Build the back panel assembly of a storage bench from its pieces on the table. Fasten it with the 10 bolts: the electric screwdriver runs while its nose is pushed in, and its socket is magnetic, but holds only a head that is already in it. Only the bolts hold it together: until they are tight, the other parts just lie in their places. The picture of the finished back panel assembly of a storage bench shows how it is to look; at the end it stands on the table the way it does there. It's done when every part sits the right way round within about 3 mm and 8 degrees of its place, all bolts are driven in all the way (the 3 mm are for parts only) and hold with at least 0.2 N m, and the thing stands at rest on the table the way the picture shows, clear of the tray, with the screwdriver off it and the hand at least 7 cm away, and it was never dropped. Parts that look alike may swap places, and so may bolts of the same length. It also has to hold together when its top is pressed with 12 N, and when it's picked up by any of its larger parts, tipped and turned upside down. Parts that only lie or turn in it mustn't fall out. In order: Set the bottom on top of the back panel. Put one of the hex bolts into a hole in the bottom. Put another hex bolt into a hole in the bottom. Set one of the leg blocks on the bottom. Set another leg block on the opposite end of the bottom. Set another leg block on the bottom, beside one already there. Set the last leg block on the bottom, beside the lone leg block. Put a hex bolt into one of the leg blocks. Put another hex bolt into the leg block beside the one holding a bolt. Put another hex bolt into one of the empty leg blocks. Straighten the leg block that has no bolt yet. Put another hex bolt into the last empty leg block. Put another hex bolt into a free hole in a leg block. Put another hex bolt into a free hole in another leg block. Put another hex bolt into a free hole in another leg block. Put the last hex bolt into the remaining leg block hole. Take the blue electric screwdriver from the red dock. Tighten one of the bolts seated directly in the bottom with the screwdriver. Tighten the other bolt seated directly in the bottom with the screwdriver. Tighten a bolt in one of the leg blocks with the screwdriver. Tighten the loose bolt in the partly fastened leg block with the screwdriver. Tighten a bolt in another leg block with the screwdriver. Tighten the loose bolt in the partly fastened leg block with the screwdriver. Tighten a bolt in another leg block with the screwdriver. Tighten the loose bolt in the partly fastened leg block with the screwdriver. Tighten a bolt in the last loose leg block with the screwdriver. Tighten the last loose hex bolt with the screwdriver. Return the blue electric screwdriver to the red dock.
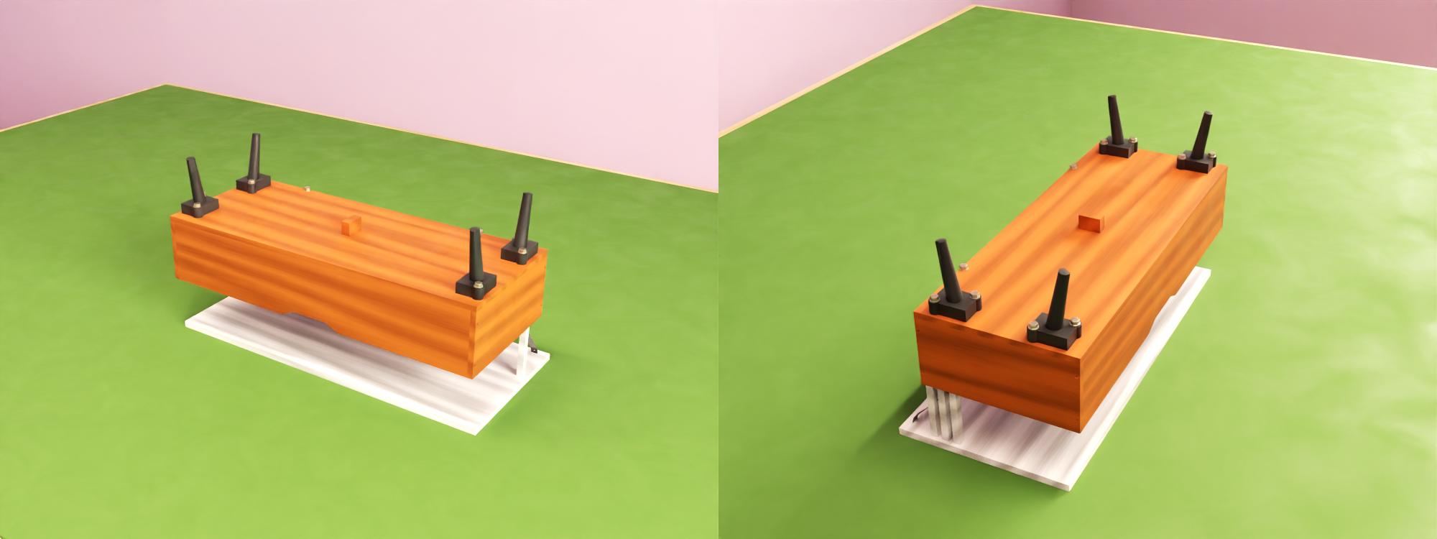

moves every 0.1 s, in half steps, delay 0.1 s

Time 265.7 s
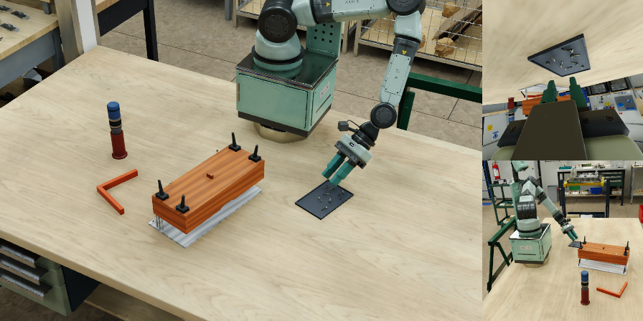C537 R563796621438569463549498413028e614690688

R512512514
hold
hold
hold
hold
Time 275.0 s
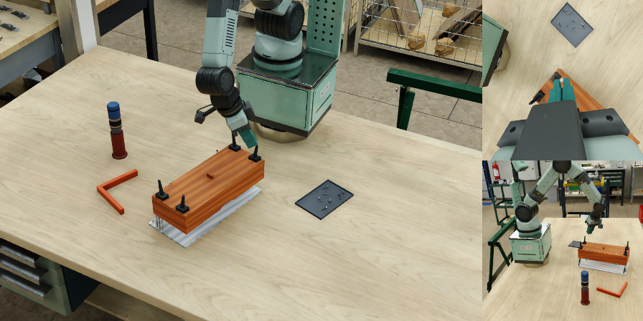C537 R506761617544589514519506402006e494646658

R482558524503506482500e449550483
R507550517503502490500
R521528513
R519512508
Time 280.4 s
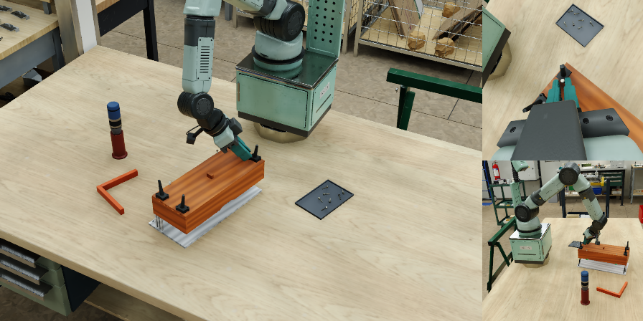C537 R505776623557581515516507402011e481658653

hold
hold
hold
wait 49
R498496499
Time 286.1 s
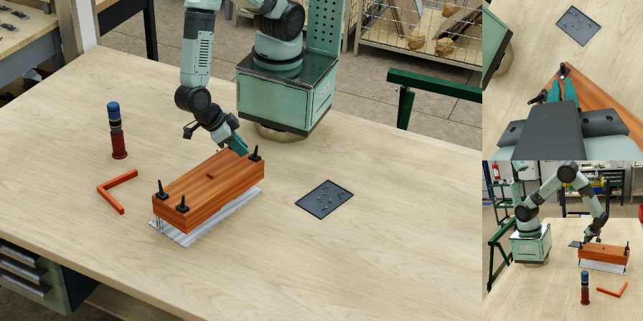C537 R502770622555582515516507402012e482655655

R533448472494490527500
R555472464493488531500
R565496463492486533500
R567512466490488533500
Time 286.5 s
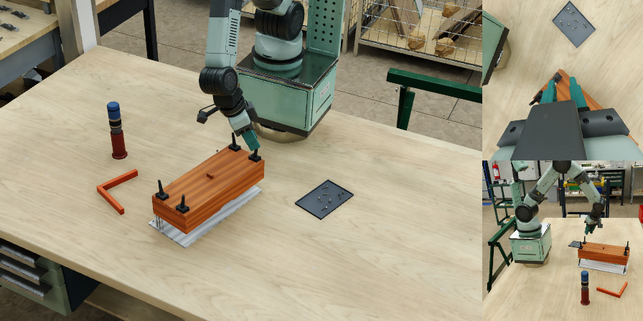C537 R511761615535593514523506403028e498644657

R565522469489488530500
R567526472488488532500e593498476
R564530475488488532500
R563532477486486531500
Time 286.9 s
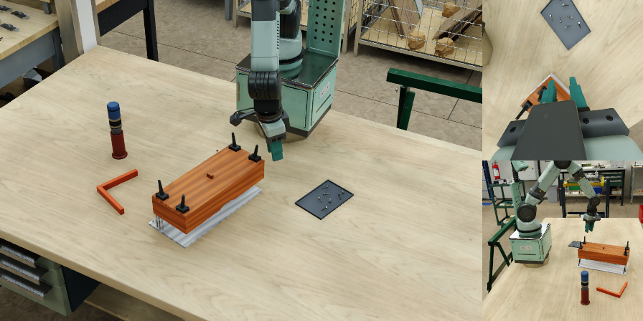C537 R525766609512599509530505405028e516642653

R565538480485486531500
R560540482485488529500
R560544487485486529500
R557546490485486529500
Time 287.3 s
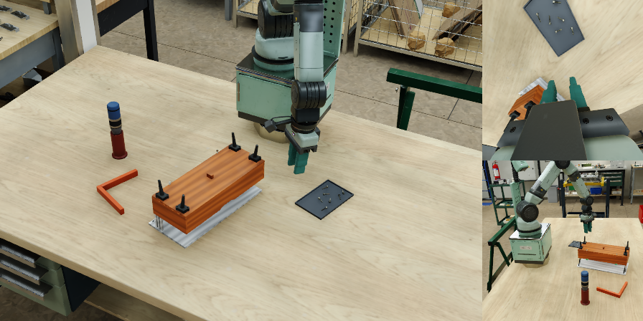C537 R539774604489599498538503408028e539646648

R558550494483486530500
R554554493481488530500
R550556494481486528500
R543556496484486526500
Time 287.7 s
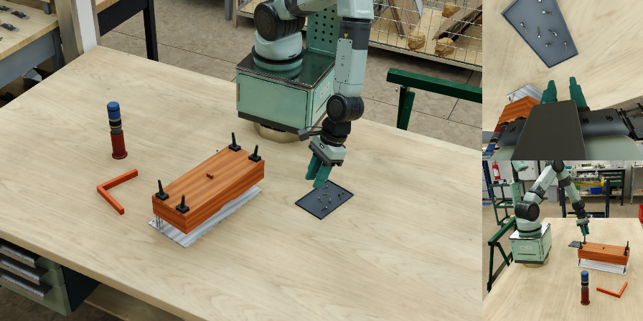C537 R551786603469594484547501412028e569657650

R532554499484488525500
R520548497486490519500
R509538498488492513500
R505528497491494510500
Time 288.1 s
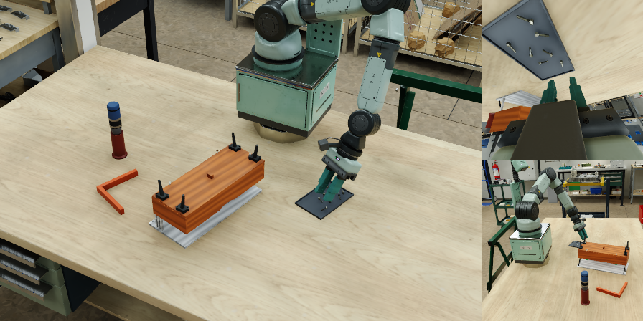C537 R557797602456586472554500416028e593675658

R502514499
hold
hold
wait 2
R500500500499500502500
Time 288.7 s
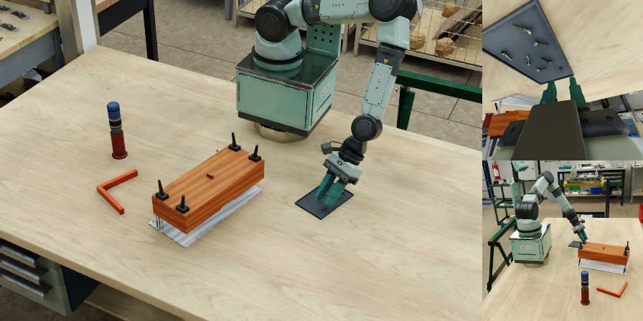C537 R557799602454583469556499417028e599681661

hold
hold
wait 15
R500502500500500500483
R500508500
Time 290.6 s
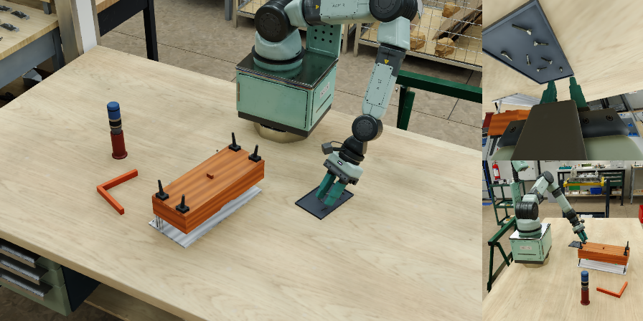C537 R557799602454583468556500417028e599682662

R502514499
R502516499
R500516500
R500516500
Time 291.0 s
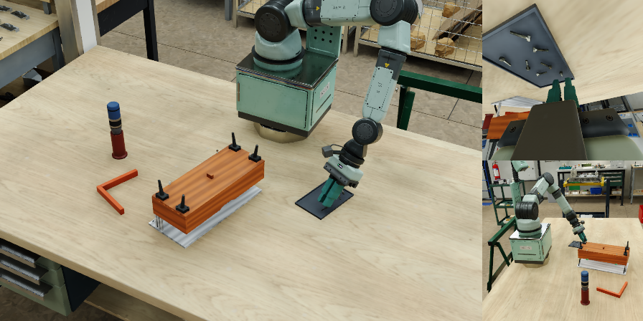C537 R558802602454583469556500417011e600684661

R502514501
hold
R499502502
hold
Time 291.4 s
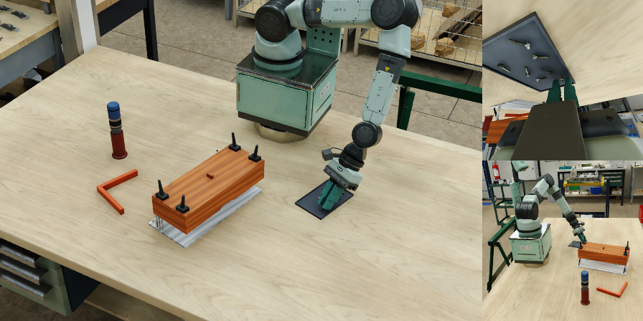C537 R558804602454583468556500417011e601687661

R498502499
hold
R500504500
R500506500
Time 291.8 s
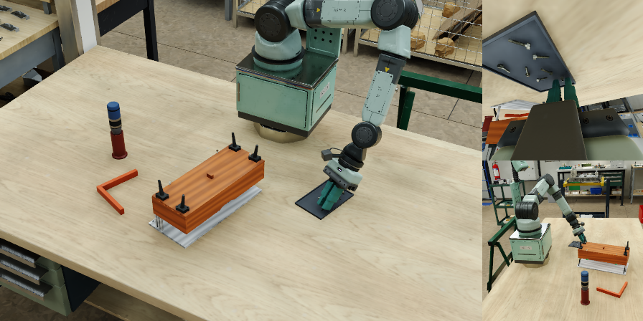C537 R558805602454583468556500417011e601687661

R500506500
hold
hold
R500500500500500500489
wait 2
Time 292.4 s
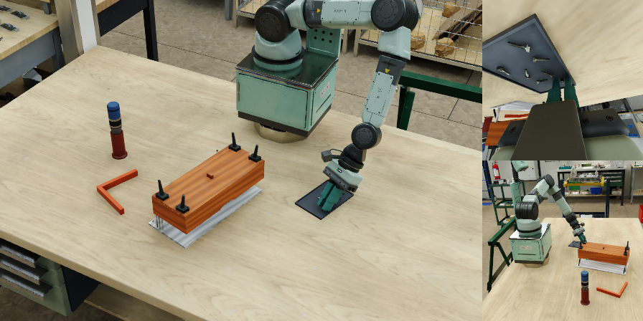C537 R558806602454583468556500417011e601688660

hold
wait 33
R500498500
R498480501501500498500
R492458500503500497500
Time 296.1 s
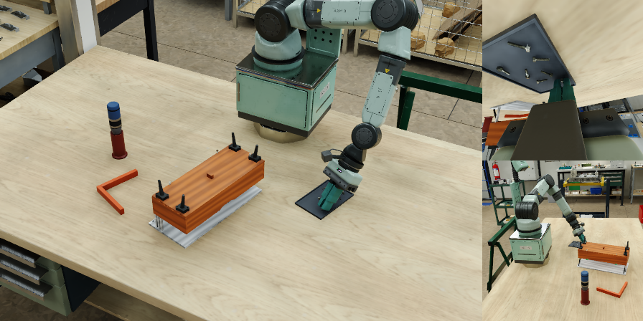C537 R558806602454583468556500417006e601688660

R477440499507504490500e449422481
R460434503512508481500
R446438505516510475500
R442444506519510472500
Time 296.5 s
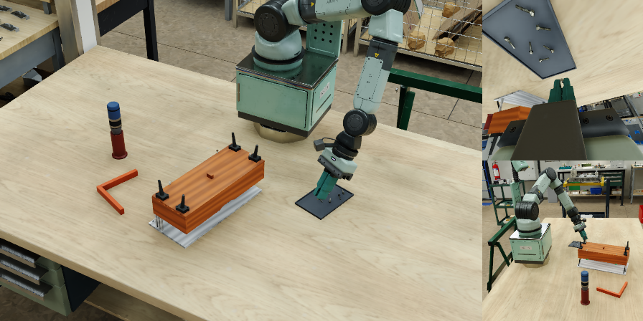C537 R553794602460588474553499415006e590672656

R438448506519510470500
R437448508518510468500
R434450512517510470500
R430450510516510467500
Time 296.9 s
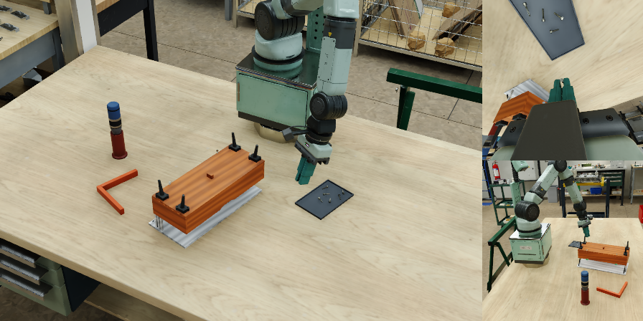C537 R540782604478597488547500412006e556652647

R433454515516510467500
R432454517516512467500e357474526
R435458520514512469500
R433460522514510467500
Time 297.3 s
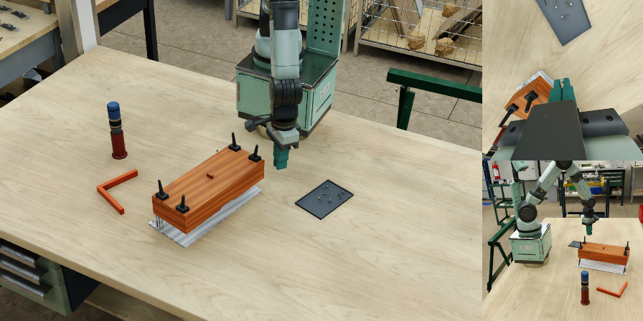C537 R525772607500600500540500408006e521644650

R431458527514510467500
R435458531512510466500
R434462532512512466500
R435470535512512466500
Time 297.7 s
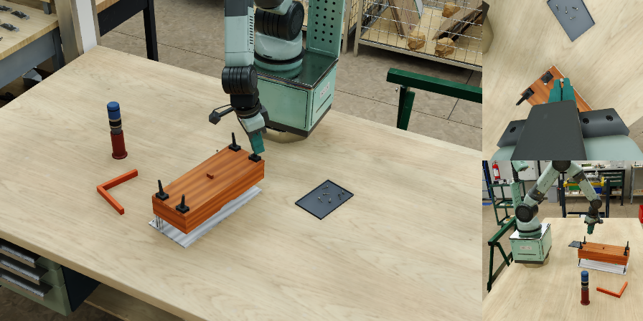C537 R510763613525597508533499406006e499642659

R436474541512510468500
R432478546510510467500
R436492552508510465500
R444510556508510465500e429538521
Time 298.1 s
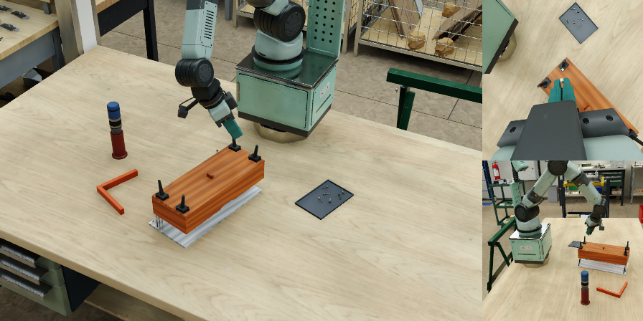C537 R496756622548587512525500403006e483645667

R457534552508510467500
R473556542507510471500
R490566526506506479500
R500564513504504487500
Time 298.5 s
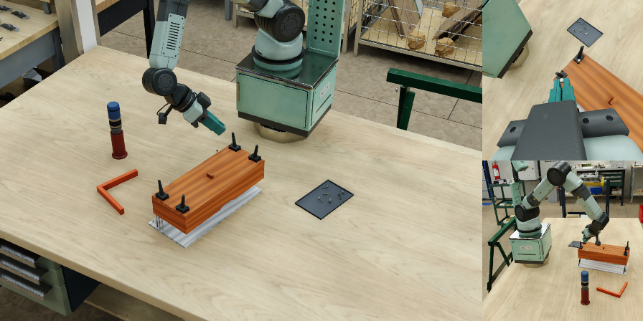C537 R487763633569571512517500402006e467656670

R515546506
R524524503
R520508502
R508502500500500500500
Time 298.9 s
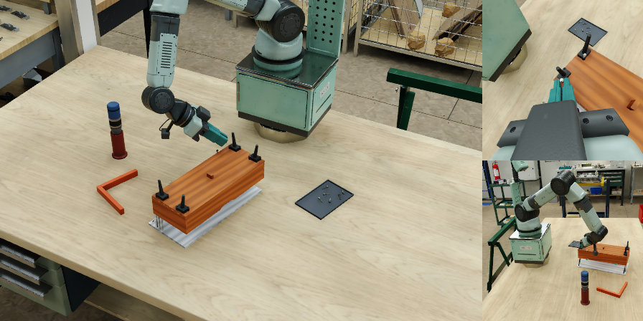C537 R489773635574567512516500401006e462665668

hold
hold
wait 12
R501504502
R503508503
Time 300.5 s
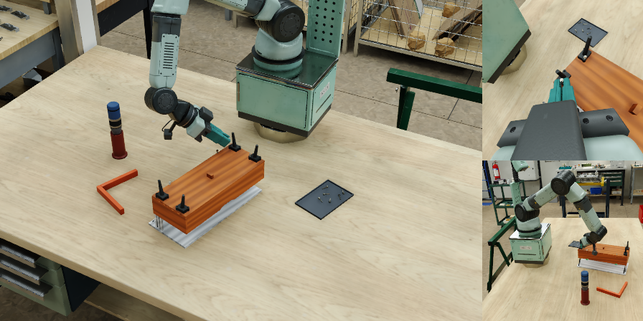C537 R490773635574567512516500401006e462665668

R504508501
R504506501
R501504502
hold
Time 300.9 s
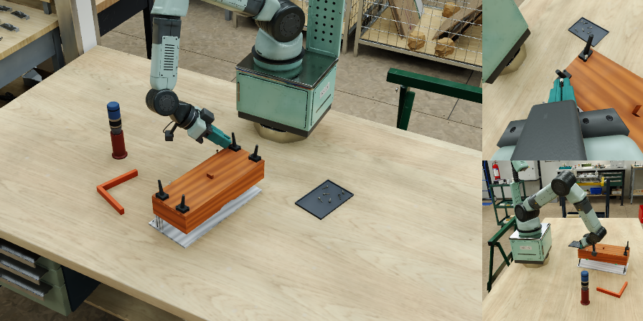C537 R491775635574567512516500401006e461666668

R500502500
R502504501
hold
R500502500
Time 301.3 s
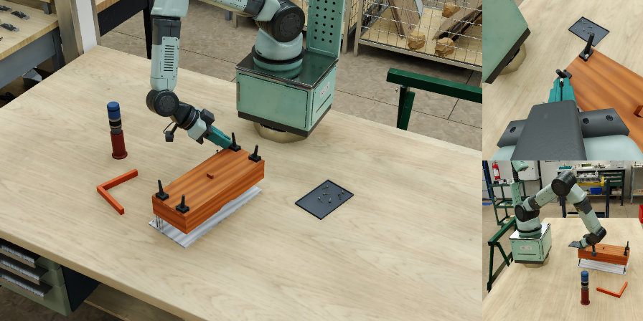C537 R491775635574567512516500401006e461666668

hold
hold
hold
R499502502
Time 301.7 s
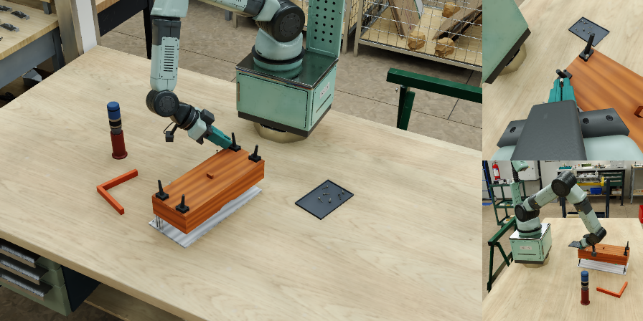C537 R491775635574566512516500401006e461666668

hold
R500502500
hold
R499502498
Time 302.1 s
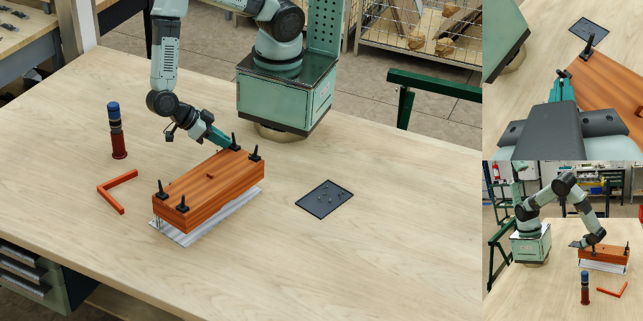C537 R491775635574566512516500401006e461666668

R497500495
R499500496
R502502499
R504500501
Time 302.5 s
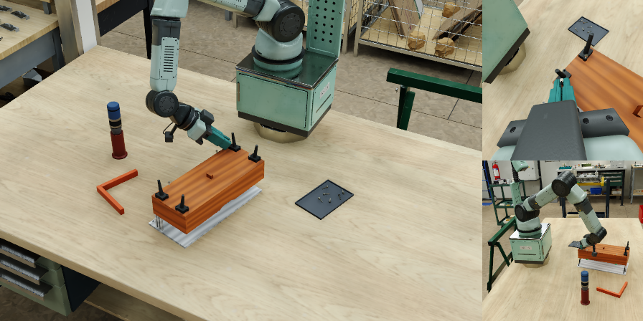C537 R491775635574567512516500401006e461666668

R504500501
R503500503
hold
R501500504
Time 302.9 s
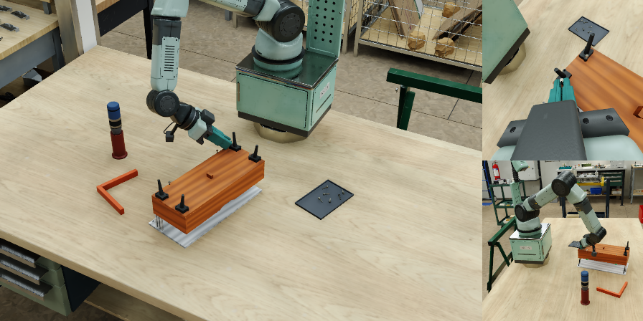C537 R491775635573567512516500401006e461666668

R499500504
hold
R496502499
hold
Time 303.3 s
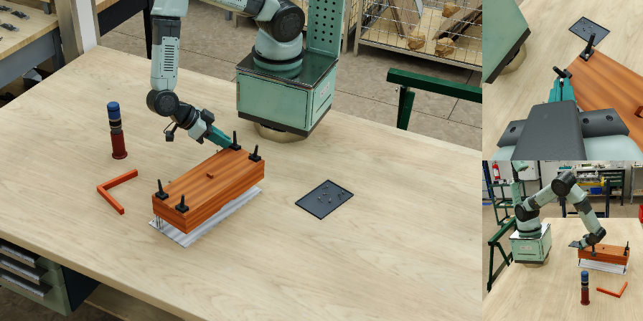C537 R491776636574567512516500401006e461666668

R499502498
hold
R501500496
hold
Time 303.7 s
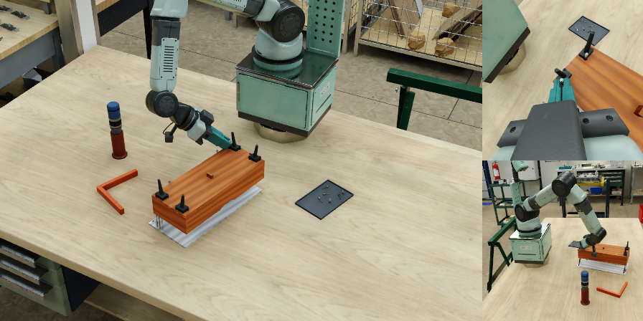C537 R491776635574567512516500401006e461667668

R502498499
hold
R502500501
hold
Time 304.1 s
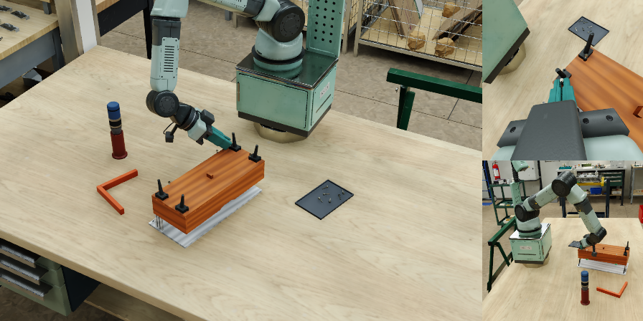C537 R491776635574567512516500401006e461666668

R501500502
R499500502
hold
R498502501
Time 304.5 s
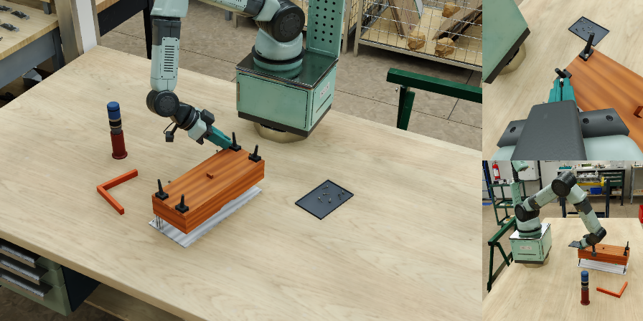C537 R491776635574567512516500401006e461666668

hold
R498500499
hold
hold
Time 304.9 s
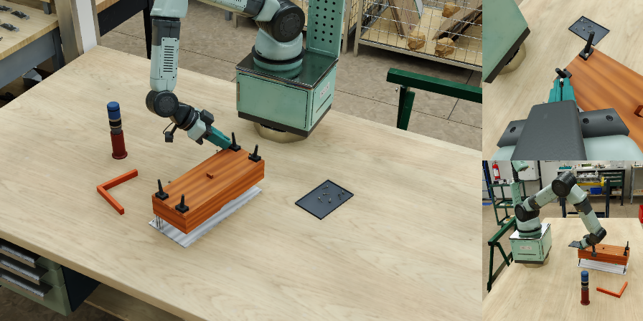C537 R491776635574567512516500401006e461667668

R502500499
hold
hold
hold
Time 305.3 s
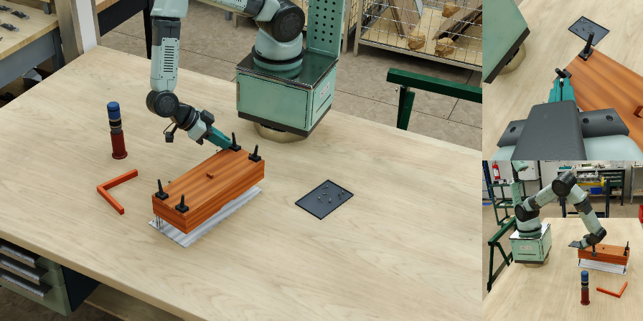C537 R491776635574567512516500401006e461667668

hold
hold
hold
hold
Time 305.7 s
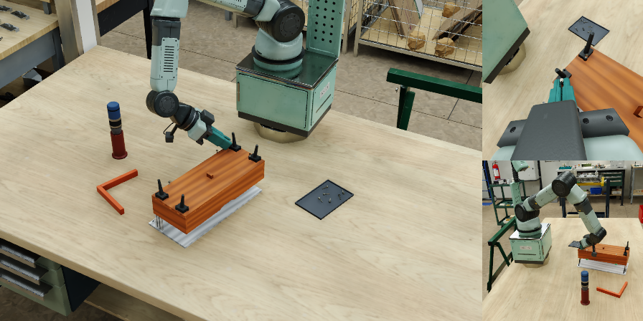C537 R491776635574567512516500401006e461667668

R500502500
hold
R500502500
hold
hold
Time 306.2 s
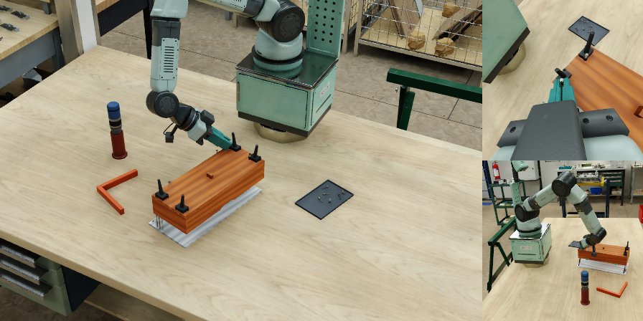C537 R491776635574567512516500401006e461667668

hold
hold
hold
hold
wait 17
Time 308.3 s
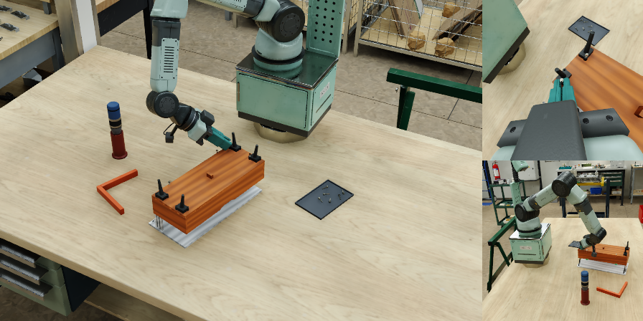C537 R491776635574567512516500401006e461667668

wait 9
R500500500500500500514
R500500500500500500505
hold
hold
hold
hold
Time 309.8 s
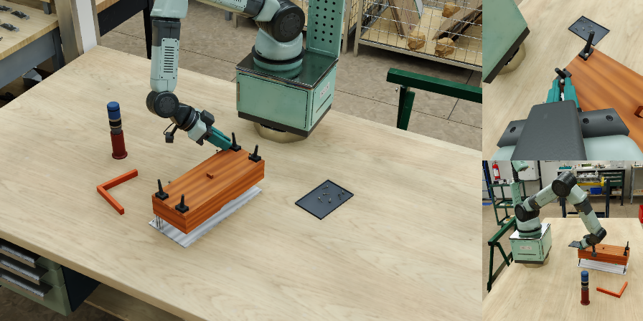C537 R491776635574567512516500401011e461667668

R498492499
R494468500
R490442499500500500517
R487420500e530444524
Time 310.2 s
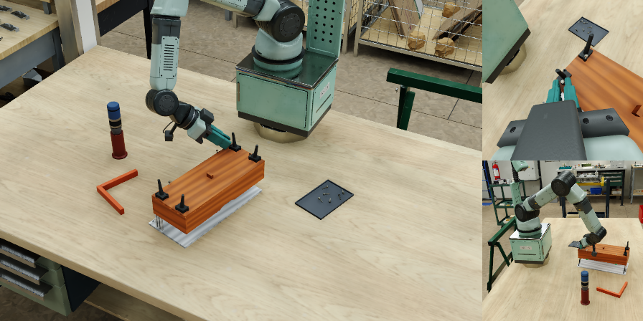C537 R491773635574567512516500401011e462665669

R490410493499504504500
R510422474498514512500
R530446457499524518500
R540474449499528523500
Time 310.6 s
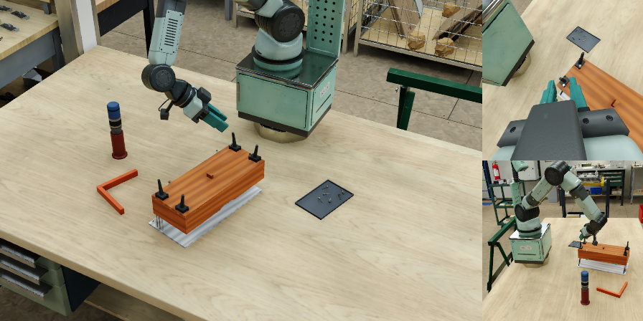C537 R490756633571570508511500401028e470651674

R544494451499530525500
R547510455501530525500
R550518459503530526500
R551522461503528524500
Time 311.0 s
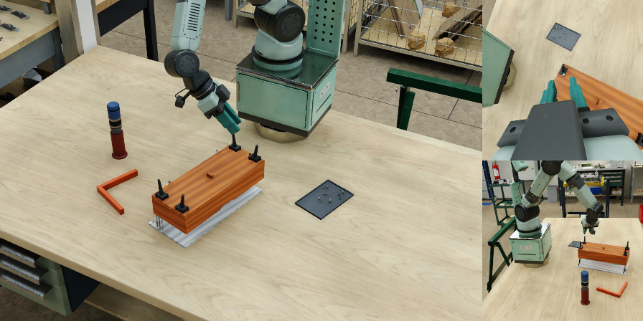C537 R499754622558582494490500401028e482642674

R548524464505528525500
R549526469507530525500
R550526473508530523500
R551528478508530523500
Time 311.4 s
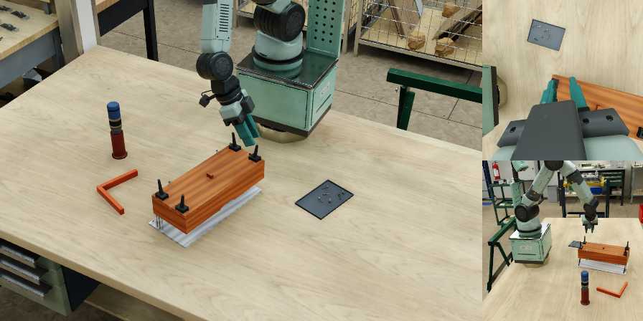C537 R510759614540591487468500405028e494639668

R551528482510528524500
R555530485512528522500
R556530487512530522500
R555532491514530523500
